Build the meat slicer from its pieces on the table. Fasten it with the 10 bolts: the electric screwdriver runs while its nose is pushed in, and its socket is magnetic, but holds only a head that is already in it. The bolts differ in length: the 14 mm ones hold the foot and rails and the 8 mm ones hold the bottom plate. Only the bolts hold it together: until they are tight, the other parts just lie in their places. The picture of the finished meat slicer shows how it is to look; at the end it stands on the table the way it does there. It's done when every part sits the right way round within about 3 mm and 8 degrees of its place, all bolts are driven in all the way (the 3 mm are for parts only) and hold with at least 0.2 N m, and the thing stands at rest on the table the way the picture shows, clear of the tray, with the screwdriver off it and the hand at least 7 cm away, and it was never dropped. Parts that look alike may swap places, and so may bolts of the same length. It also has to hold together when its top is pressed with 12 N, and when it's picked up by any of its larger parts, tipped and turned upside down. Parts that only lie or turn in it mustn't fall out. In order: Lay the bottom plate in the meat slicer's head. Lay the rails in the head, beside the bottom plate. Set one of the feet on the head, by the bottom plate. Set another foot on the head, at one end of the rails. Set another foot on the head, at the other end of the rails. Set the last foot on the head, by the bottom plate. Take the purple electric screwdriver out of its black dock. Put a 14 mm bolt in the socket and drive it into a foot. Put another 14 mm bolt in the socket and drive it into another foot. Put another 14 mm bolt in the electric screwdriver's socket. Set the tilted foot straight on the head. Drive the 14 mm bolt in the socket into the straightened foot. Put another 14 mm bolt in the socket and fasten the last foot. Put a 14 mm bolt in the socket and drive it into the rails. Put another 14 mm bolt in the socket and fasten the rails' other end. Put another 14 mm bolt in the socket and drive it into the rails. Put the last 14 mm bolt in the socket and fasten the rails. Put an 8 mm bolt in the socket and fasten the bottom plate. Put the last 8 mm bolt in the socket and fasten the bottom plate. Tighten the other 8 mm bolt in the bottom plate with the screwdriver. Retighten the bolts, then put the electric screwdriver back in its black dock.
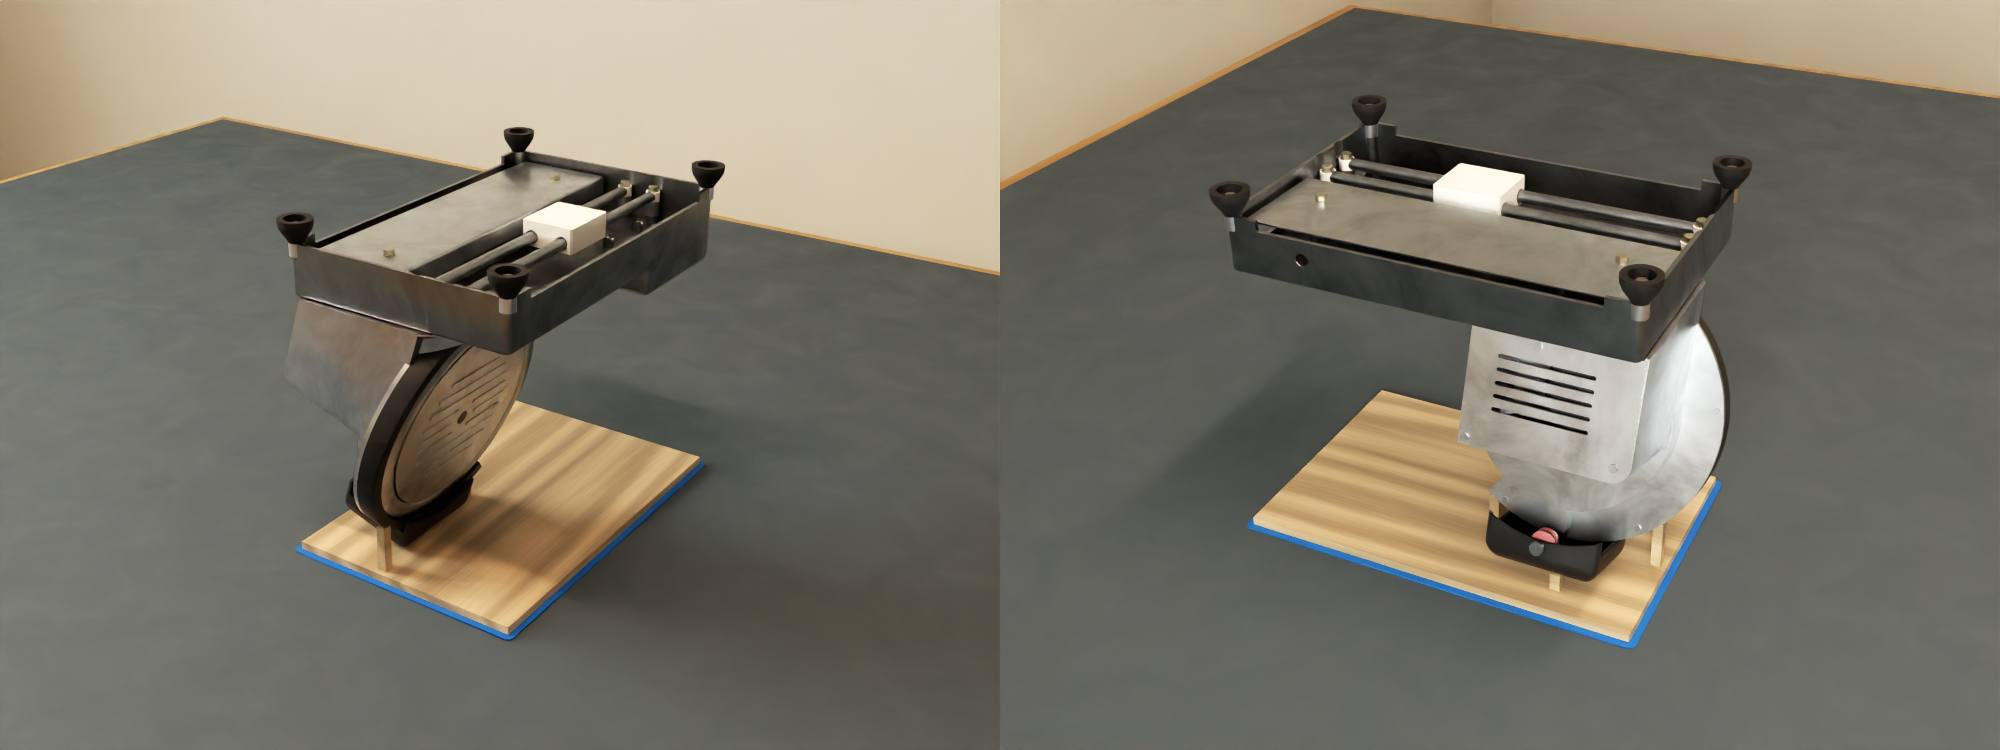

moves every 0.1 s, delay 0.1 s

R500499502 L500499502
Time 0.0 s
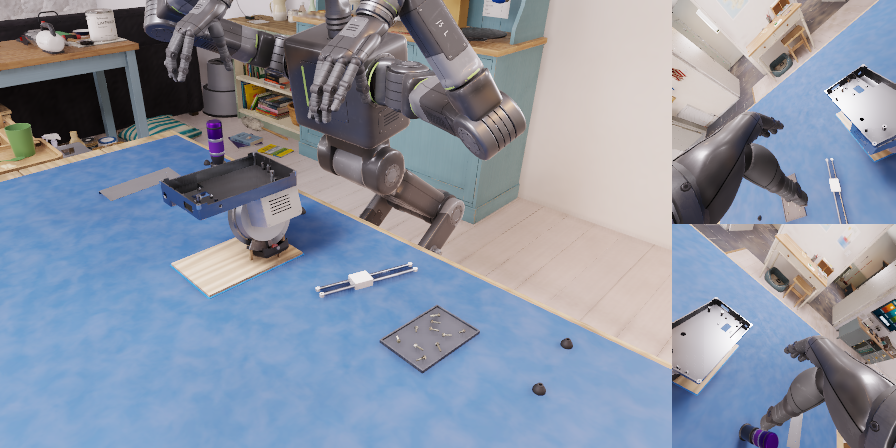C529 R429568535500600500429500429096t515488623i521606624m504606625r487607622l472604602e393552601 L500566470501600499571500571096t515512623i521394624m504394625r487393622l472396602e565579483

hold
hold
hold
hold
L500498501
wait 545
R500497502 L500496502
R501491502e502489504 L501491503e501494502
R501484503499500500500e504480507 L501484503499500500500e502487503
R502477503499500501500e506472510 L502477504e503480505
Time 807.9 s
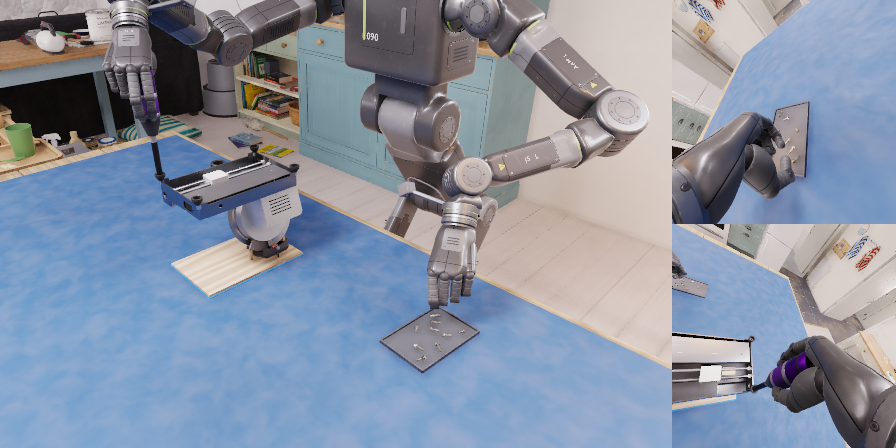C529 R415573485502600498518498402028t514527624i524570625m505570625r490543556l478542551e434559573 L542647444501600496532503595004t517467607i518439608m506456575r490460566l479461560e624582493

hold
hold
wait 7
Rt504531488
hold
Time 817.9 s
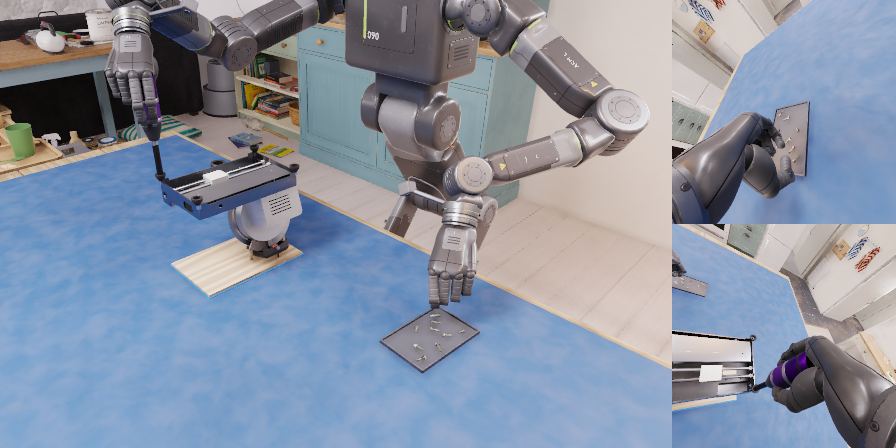C529 R415576485502600498518497402028t515527624i523571625m507571625r490543556l478542551e436562572 L542646444500600496532503595004t517467607i518439608m506456575r490460566l479461560e624582494

R498510501
Rt504531488
R499510501
hold
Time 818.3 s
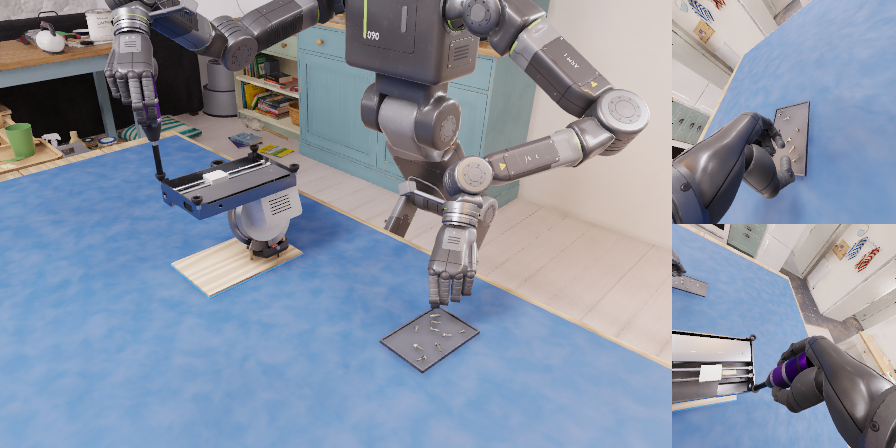C529 R415576485502600498518497402028t515527624i524571625m507570625r490543556l478542551e436562572 L542646444500600496532503595004t517467607i518439608m506456575r490460566l479461560e624582494

Rm499485495
R499511502
Rt509531489m499483494
R497510502t513531489
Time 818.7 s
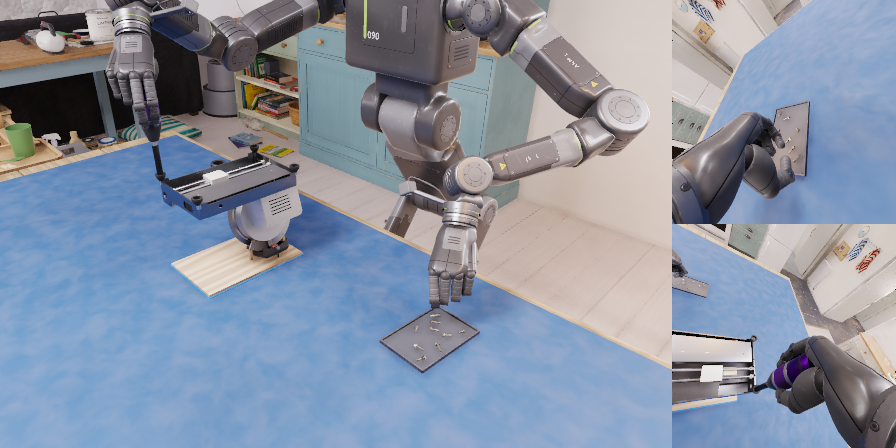C529 R415576485502600497519497402028t510528624i524570625m506572625r490543556l478542551e436562572 L542646444500600496532503595004t517467607i518439608m506456575r490460566l479461560e624582494

hold
Rm500485495
Rt505532488
hold
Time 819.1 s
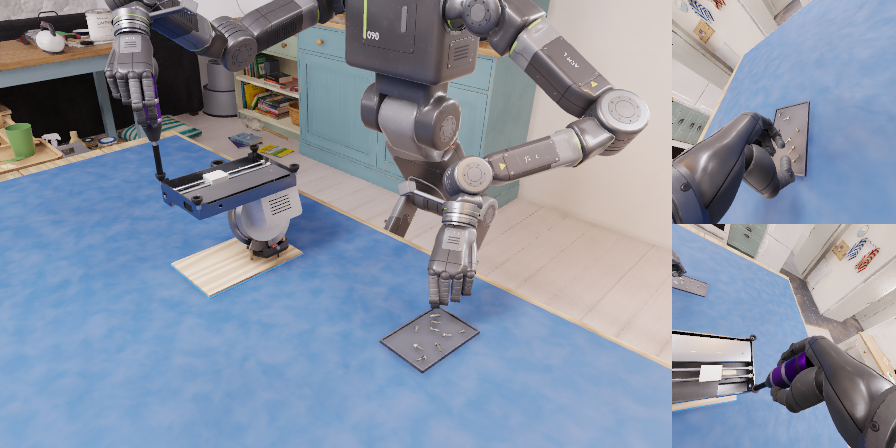C529 R415576485502600497518497402028t516527624i523570625m506570625r490543556l478542551e436562572 L542646444501600496532503595004t517467607i518439608m506456575r490460566l479461560e624582494

Rt503532488
Re507509495
hold
hold
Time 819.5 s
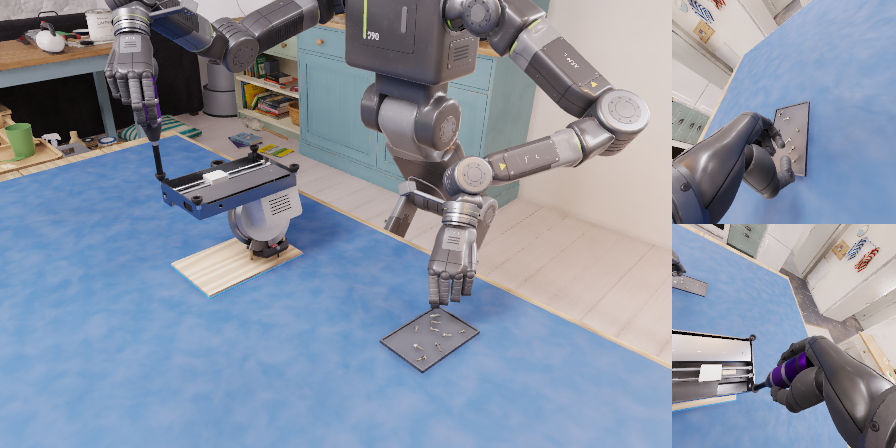C529 R415576485502600497518497402028t516527624i523571625m506570625r490543556l478542551e437563571 L542646444500600496532503595004t517467607i518439608m506456575r490460566l479461560e624582494

hold
hold
hold
hold
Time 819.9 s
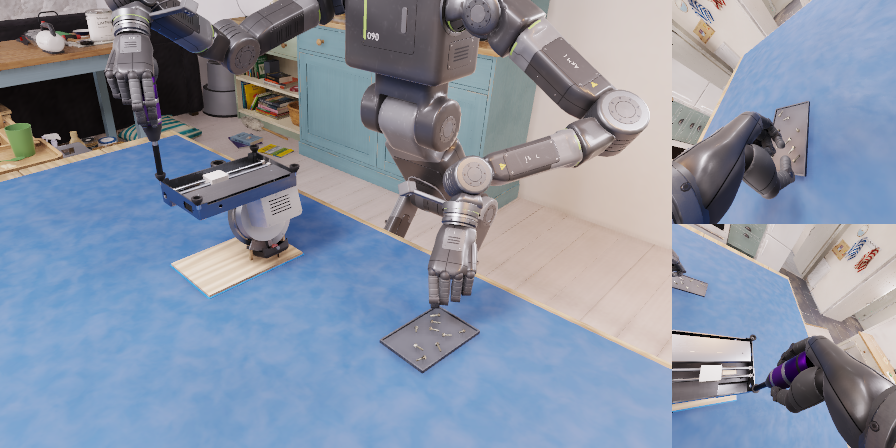C529 R415576485502600497518497402028t516527624i523571625m506570625r490543556l478542551e438564570 L542646444501600496532503595004t517467607i518439608m506456575r490460566l479461560e624582493

hold
hold
hold
hold
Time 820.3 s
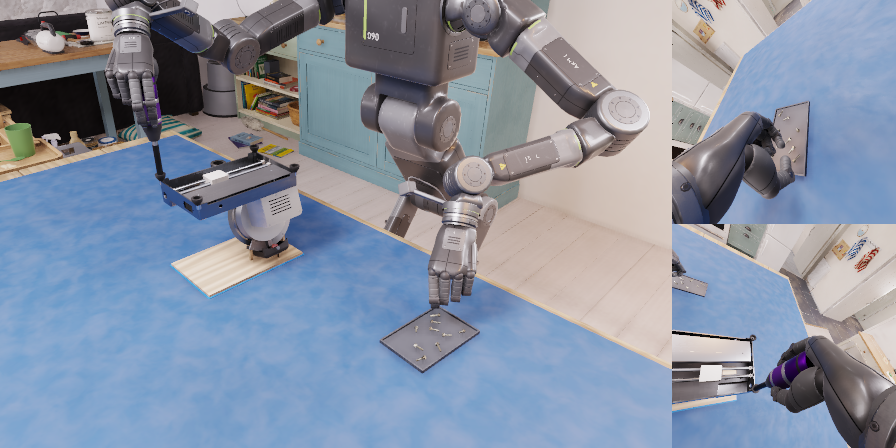C529 R415576485502600497518497402028t516527624i523571625m506570625r490543556l478542551e438564570 L542646444501600496532503595004t517467607i518439608m506456575r490460566l479461560e624582493

hold
hold
hold
hold
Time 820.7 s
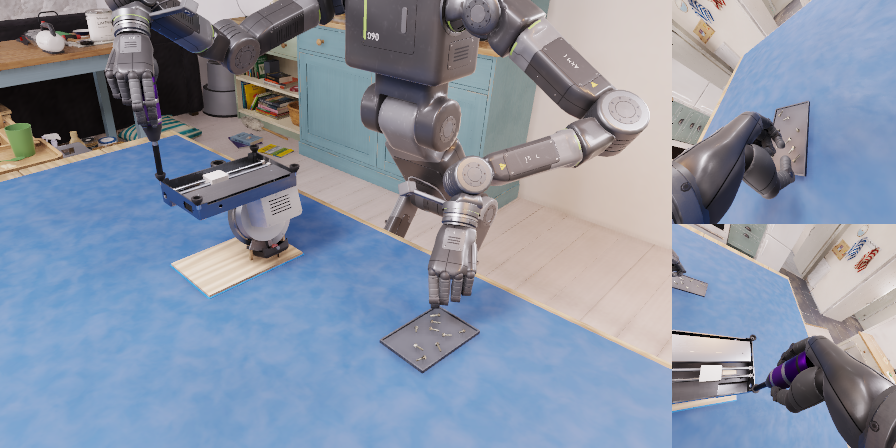C529 R415576485502600497518497402028t516527624i523571625m506570625r490543556l478542551e438564570 L542646444500600496532503595004t517467607i518439608m506456575r490460566l479461560e624582493

R499509501t503532488
R499507501
R499505501
R499501502
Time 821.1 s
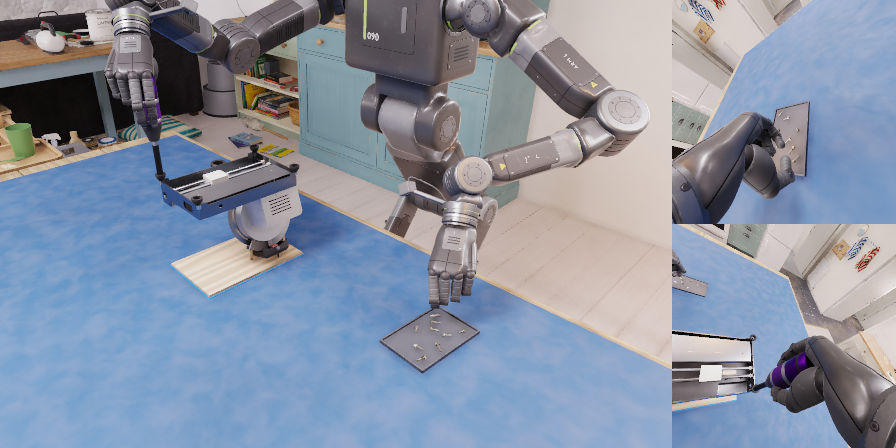C529 R415576485502600498518498402028t516527624i523571625m506570625r490543556l478542551e438563570 L542646444501600496532503595004t517467607i518439608m506456575r490460566l479461560e624582493

R499495502
R499489502m500486495
R500486501t502531488
R500482501
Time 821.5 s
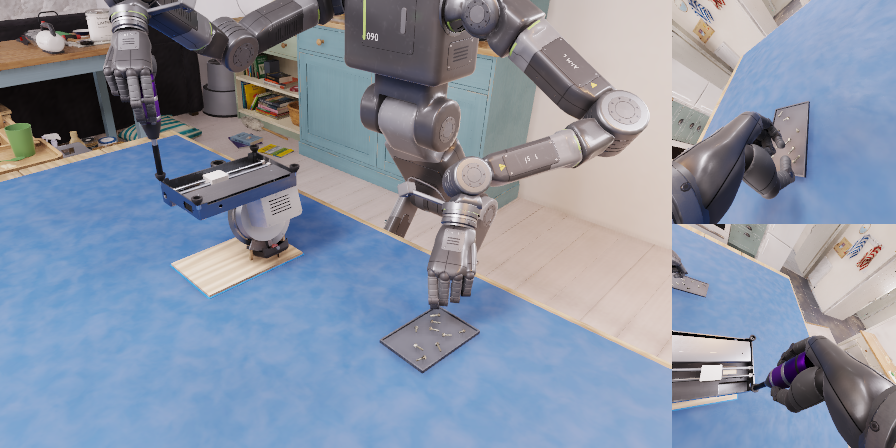C529 R415574485502600499518499402028t516527624i523571625m506570625r490543556l478542551e438562570 L542647444501600496532503595004t517467607i518439608m506456575r490460566l479461560e624582493

R501484502
R501492503
hold
hold
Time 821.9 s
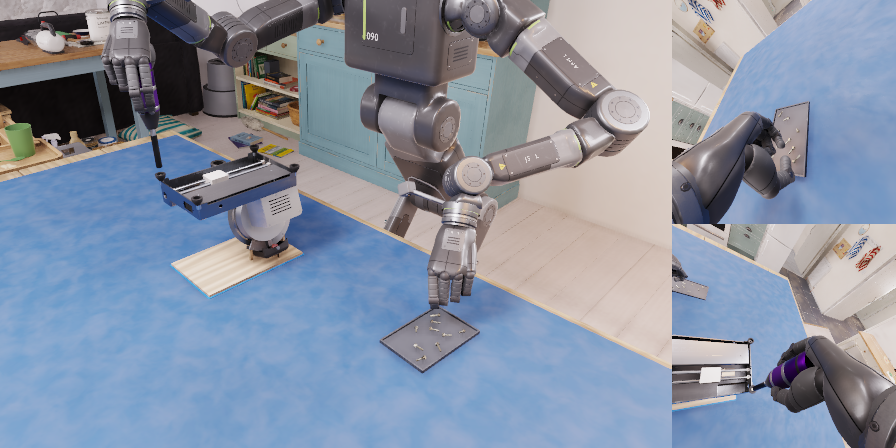C529 R415570485502600499518499402028t516527624i523571625m506570625r490543556l478542551e437559569 L542646444501600496532503595004t517467607i518439608m506456575r490460566l479461560e624582493

hold
hold
hold
hold
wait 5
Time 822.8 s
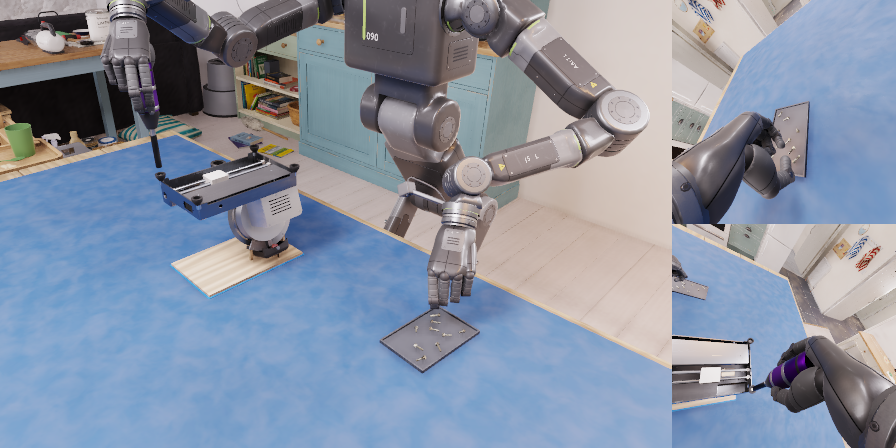C529 R415570485502600499518499402028t516527624i523571625m506570625r490543556l478542551e437559569 L542647444501600496532503595004t517467607i518439608m506456575r490460566l479461560e624582493

hold
hold
hold
hold
hold
hold
hold
Rt502531488
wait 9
Ri499484495
